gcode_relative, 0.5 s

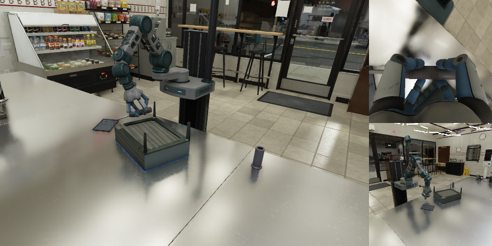R 494 53 834, -33 20 -92, 21 97 14, 44, tips 0 -32 155, 31 0 154, 0 31 154, -31 0 154. Base. Camera 1423 970 1358, -76 -50 -41, -57 82 5

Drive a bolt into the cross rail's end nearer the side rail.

G91 G1 X3.5 Y-8.6 Z-3.3 A0.1 B0.1 C0.5 S29.8
M100 (index) -0.1 0.0 1.0
M100 (middle) 0.0 0.0 1.0
